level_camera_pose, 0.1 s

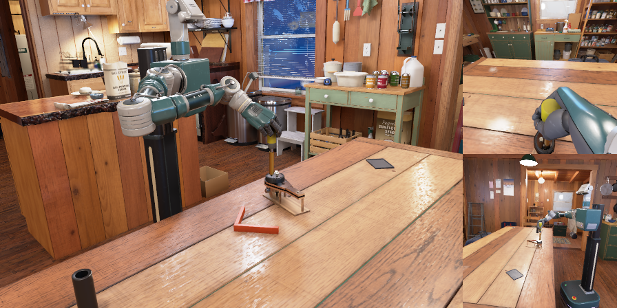R 142 325 1229, 49 80 33, 55 1 -83, 0, tips 13 40 123, 22 47 124, 7 47 122, -10 44 56, -22 42 51. Base. Camera 558, -1 30 95, 100 4 0
R535581557549580533555501417000t500500500i500500500m500500500r500500500l500500500 B500500500

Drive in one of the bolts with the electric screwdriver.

R535582557549580533555501417000t496525489i498487494m497491494r500500501
